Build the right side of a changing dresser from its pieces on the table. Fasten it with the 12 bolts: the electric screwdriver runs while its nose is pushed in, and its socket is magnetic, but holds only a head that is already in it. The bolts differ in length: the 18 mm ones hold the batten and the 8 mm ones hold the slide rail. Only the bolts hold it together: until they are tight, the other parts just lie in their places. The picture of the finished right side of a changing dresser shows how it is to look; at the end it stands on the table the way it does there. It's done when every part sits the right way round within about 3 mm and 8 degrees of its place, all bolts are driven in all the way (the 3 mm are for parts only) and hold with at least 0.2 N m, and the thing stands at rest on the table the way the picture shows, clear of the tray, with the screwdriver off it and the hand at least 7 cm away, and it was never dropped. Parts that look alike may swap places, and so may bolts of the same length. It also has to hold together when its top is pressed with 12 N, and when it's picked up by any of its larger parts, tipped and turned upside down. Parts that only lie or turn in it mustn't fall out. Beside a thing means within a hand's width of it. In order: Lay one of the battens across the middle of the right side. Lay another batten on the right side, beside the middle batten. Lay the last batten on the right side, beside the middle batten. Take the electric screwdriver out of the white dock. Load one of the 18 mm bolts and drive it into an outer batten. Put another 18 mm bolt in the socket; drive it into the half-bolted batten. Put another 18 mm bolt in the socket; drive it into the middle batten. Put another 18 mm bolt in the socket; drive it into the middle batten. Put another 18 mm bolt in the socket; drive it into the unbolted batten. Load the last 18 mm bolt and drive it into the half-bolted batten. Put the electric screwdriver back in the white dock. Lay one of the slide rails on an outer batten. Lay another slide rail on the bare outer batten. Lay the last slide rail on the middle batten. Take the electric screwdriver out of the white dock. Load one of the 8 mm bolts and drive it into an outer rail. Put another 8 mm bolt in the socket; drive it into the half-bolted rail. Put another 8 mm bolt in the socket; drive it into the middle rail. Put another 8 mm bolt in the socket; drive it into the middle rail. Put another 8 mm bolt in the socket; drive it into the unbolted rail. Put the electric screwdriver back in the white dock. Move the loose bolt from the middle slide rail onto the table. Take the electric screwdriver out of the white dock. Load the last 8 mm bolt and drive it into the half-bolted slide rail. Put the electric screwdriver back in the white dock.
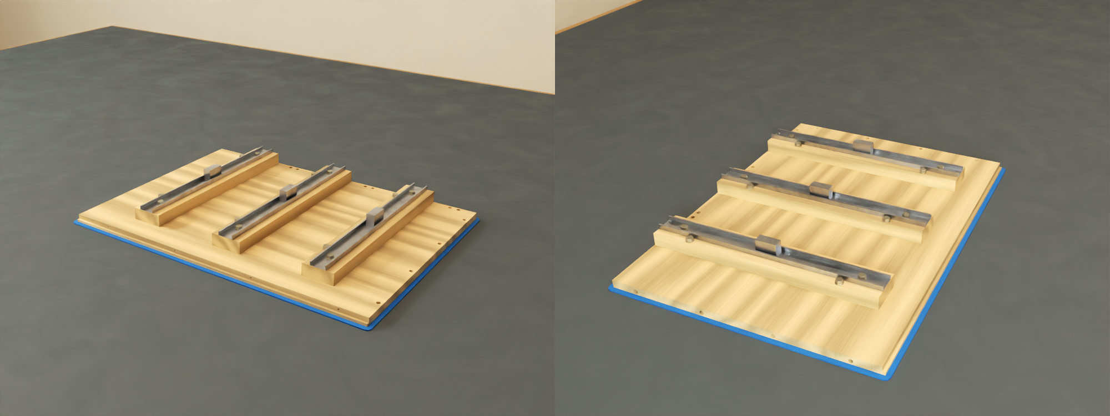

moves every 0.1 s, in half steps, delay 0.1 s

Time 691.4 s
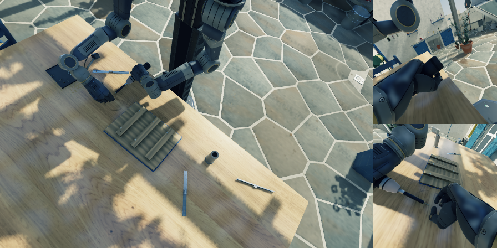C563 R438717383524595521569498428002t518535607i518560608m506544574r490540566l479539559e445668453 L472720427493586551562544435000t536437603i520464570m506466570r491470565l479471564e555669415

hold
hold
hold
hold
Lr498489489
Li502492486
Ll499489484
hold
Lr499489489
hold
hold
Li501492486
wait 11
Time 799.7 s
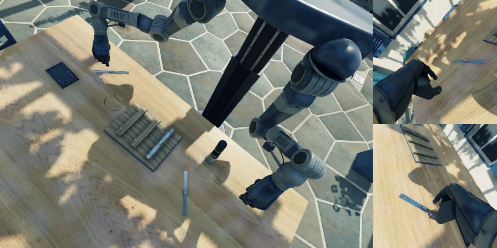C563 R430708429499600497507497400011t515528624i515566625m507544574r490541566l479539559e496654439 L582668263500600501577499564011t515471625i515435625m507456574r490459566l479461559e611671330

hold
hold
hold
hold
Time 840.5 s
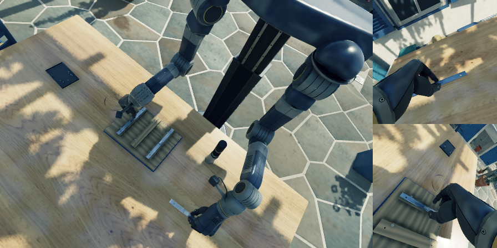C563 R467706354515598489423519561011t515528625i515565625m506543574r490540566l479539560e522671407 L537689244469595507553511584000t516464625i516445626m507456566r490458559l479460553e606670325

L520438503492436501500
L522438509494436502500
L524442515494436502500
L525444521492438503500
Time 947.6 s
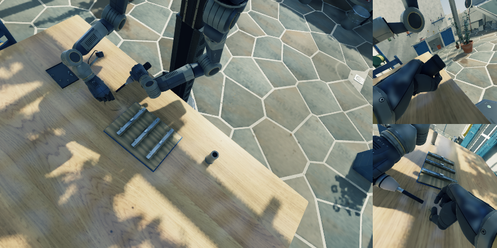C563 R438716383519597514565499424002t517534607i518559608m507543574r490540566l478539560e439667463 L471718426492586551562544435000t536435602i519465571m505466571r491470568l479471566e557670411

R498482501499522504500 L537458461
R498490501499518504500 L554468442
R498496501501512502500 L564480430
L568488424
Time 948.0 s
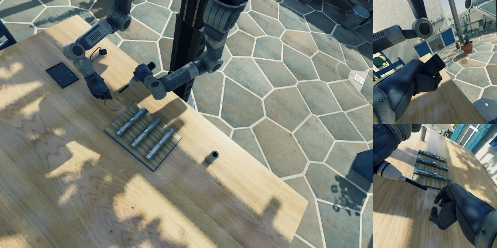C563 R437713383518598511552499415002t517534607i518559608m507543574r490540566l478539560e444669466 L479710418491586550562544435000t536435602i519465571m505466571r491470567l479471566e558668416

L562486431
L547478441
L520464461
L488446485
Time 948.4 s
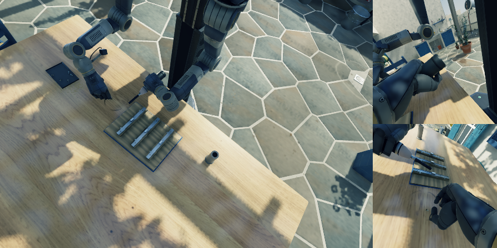C563 R436713383518598511550500414002t517534607i518559608m507543574r490540566l478539560e445669466 L492707403491586550562544436000t536435602i519465571m505466571r491470567l479471566e556669417

L461434504i502492485
L443426514
L434424517
L432426518
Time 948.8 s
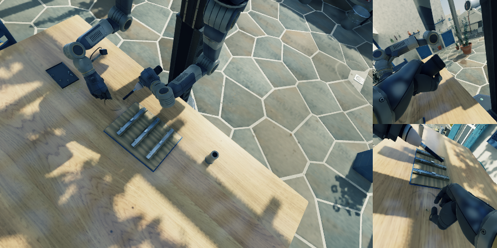C563 R436713383518598511550500414002t517534607i518559608m507543574r490540566l478539560e445669466 L485693402492586550562544435000t536435602i520465571m505466571r491470567l479471566e554670412

L432428512m500491486
L430428506
L430438495
L437454478
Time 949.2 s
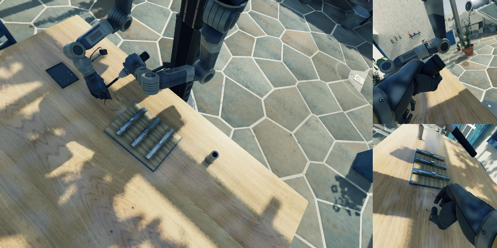C563 R436713383518598511550500414002t517534607i518559608m507543574r490540566l478539560e445669466 L471679405493586550562543435000t536435602i520465571m506466571r491470567l479471566e547672398

L456482461
L484516444
L512544438r499490482
L535562443
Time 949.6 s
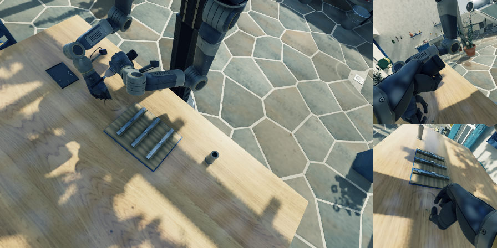C563 R436713383518598511550500414002t517534607i518559608m507543574r490540566l478539560e445669466 L459674397493586550562544435000t536435602i520465571m506466571r491470567l479471566e538670387

R503498501 L549570446
L556570450
L558570454
L559570457
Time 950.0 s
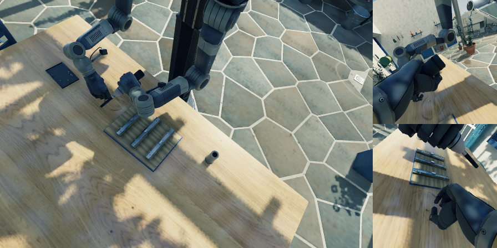C563 R436713383518598511550500414002t517534607i518559608m507543574r490540566l478539560e445669466 L469689384492586551562545436000t536435602i520465571m506466571r491470567l479471566e541671390

L559568464
L557564469
L546550475
L532532484
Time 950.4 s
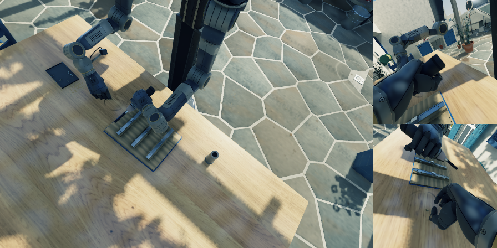C563 R436713383518598511550500414002t517534607i518559608m507543574r490540566l478539560e445669466 L481705376491586551562545436000t536435602i520465571m506466571r491470567l479471566e543671392

L518516491
Lm500491485
hold
hold
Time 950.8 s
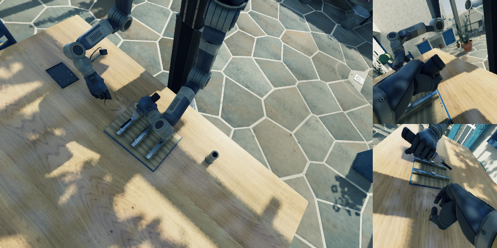C563 R436713383518598511550500414002t517534607i518559608m507543574r490540566l478539560e445669466 L486710373492586551562544435000t536435602i520465571m506466571r491470567l479471566e543671391

hold
hold
hold
Ll498489478
hold
hold
Ll499489478
hold
Li501492485
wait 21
R503510501500498500500
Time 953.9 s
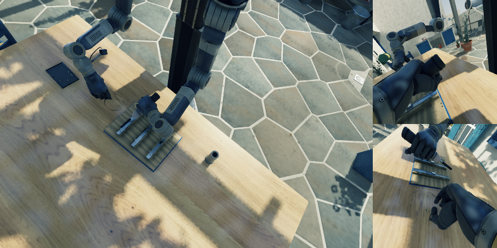C563 R436713383518598511550500414002t517534607i518559608m507543574r490540566l478539560e445669466 L486710373492586550562544435000t536435602i520465571m506466571r491470567l479471566e543671391

R503526501500496500500
R501540502500494500500
R501550502500492500500
R501546502
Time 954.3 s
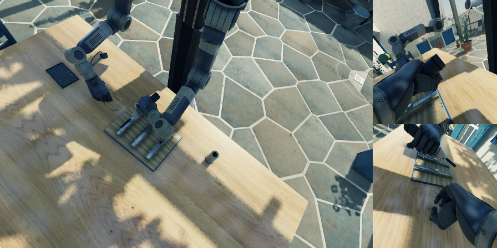C563 R436720383518598512553500415002t517534607i518559608m507543574r490540566l478539560e444669466 L486710373492586550562544435000t536435602i520465571m506466571r491470567l479471566e543671391

R501534502
R501522502 Ll500489478
R501514502
R503510503
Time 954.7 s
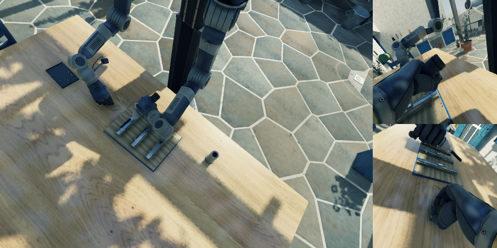C563 R436727383518598512555500416002t517534607i518559608m507543574r490540566l478539560e444669465 L486710373492586550562544435000t536435602i520465571m506466571r491470567l479471566e543671391

R503506501 Li502492485m499491485l499489478
R503506501
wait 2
Rt501500501
Ri500501501
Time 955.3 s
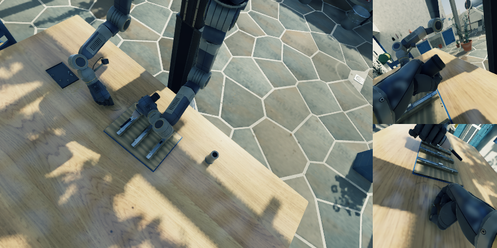C563 R436728383518598511555500416001t518535606i518559607m507543574r490540566l478539560e444668465 L486710373492586550562544435000t536435602i520465571m505466571r491470567l479471566e543671391

hold
Lm500491485
hold
Rt500500502
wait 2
Rt500504501i500496501 Ll498489478
R506506504
R508508505i500495500
R509508507i501495500 Ll499489478
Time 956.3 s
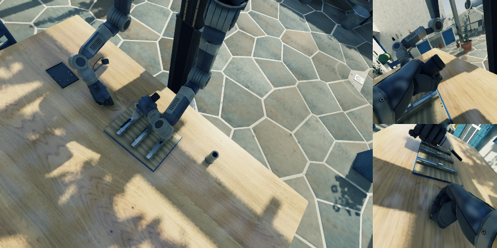C563 R437727383518598511554500416000t518538606i519556608m507543574r490540566l478539560e444669465 L486710373492586550562544435000t536435602i520465571m505466571r491470567l479471566e543671391

R512506509t500501500
R512506509i500497500
R511506507t500499500i500500499m500500499
Rm500500497r500500498l501501498 Lm500491485
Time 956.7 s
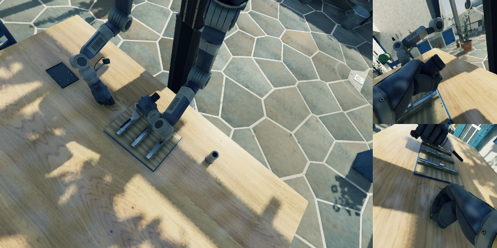C563 R438727383518598511554500416000t517539606i519552608m507543574r490540566l478539560e445669465 L486710373492586550562544435000t536435602i520465571m505466571r491470567l479471566e543671391

R506506506r500500497
Ri500499500m500500497l501500497
Rt501500501m500500498r500501498l500500498
Rm500500498r500501498
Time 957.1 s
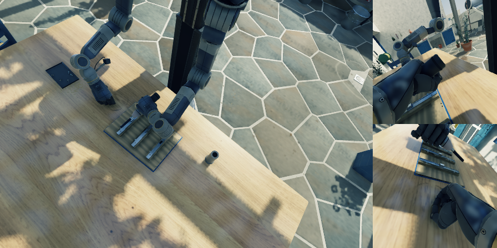C563 R438728383518598511554500416000t517539605i519553607m507543571r490540563l479539557e446669466 L486710373492586550562544435000t536435602i520465571m505466571r491470567l479471566e543671391

Rl500501499
Rt501501500
R504502505t501503499i500497499m500500498r500500499l500501499
R504498505t501505498i501495498m500500497r500500497l500500498
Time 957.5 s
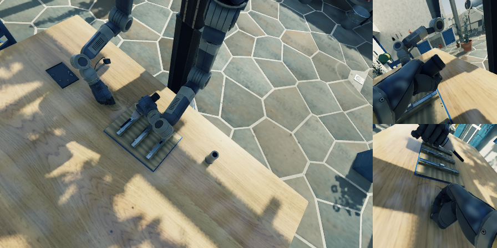C563 R438728383518598511555500416000t517539605i519552607m507543569r490541562l479540556e446669466 L486710373492586550562544435000t536435602i520465571m505466571r491470567l479471566e543671391

R501492504l500501498
R501486502m500500497r500501497l500501498
R501482502m500500497r500501497l500501498
R501482502l500501498
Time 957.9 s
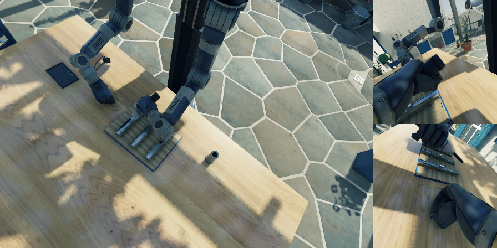C563 R438726384518598512555500416000t518539605i519552607m507544566r490542558l478541553e446669466 L486710373492586550562544435000t536435602i520465571m505466571r491470567l479471566e543671391

R501486502m500501498r500501498l500501498
Ll499489478
Li501492485
R503500501m500501499
hold
Rt501505498
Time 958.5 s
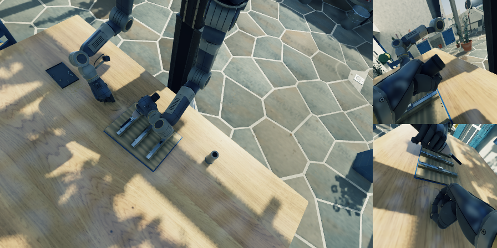C563 R438724384518598512555500416000t518539605i519552607m507545563r490543556l478542551e446669466 L486710373492586550562544435000t536435602i520465571m505466571r491470567l479471566e543671391

hold
hold
hold
R498492501i501495497 L500494506
R496484499 L497486514
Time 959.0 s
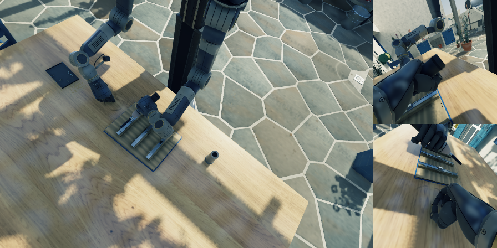C563 R438724384518598512555500416000t518539606i519552607m507545563r490543556l478542551e446669466 L486710373492586550562544435000t536435602i519465571m505466571r491470567l479471566e543671391

R495474498499498498500e480494499 L493478532
R497468497499492498500 L488474555
R500484500499484498500 L480478573
R504508501501480496500 L476484585
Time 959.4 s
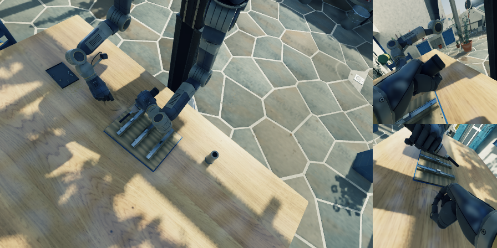C563 R437719383518598512557500418000t518539606i520552607m507545563r490543556l478542551e443668465 L484707380492586550562544435000t536435602i519465571m505466571r491470567l479471566e545671396

R504530501501482497500 L476496592
R503540501499488498500 L476508594
R503536501 L478518591
R501524502 L477528589
